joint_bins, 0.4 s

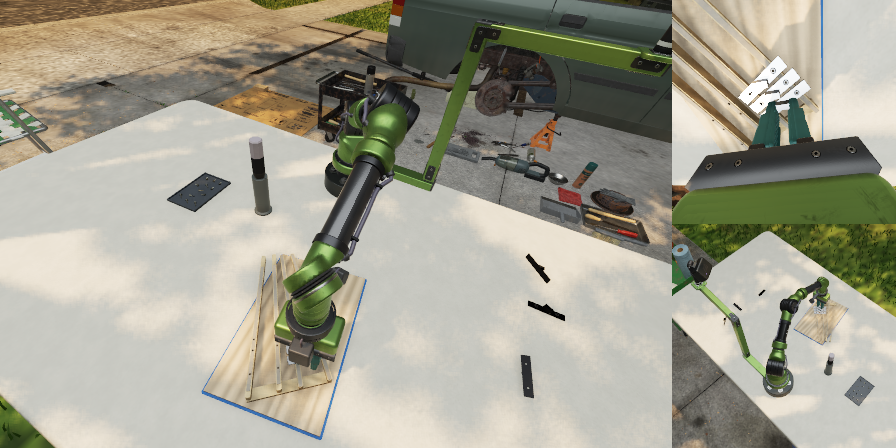R joints -33 59 -32 61 7 79 -30, 535 171 37, 0 0 -100, -18 98 -1, 17. Camera 721 275 562, -66 -29 -69, -47 88 8

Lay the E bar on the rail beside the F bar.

128 128 128 128 128 128 128 86
